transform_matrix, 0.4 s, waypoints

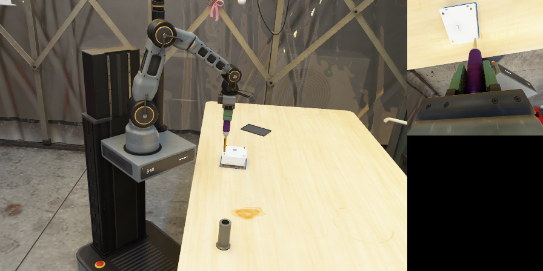R 217 337 1008, 0 0 -100, 69 -73 0, 32. Base. Camera 1265 -820 1613, -65 63 -41, 68 73 5
matrix: 0.727 0.687 -0.005 0.217 0.687 -0.727 0.002 0.337 -0.002 -0.005 -1.000 1.008; gripper: 0.032
base: 0.000 0.000 0.000

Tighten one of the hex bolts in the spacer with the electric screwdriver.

matrix: 0.726 0.687 -0.004 0.218 0.687 -0.726 0.003 0.337 -0.001 -0.005 -1.000 1.006; gripper: 0.001
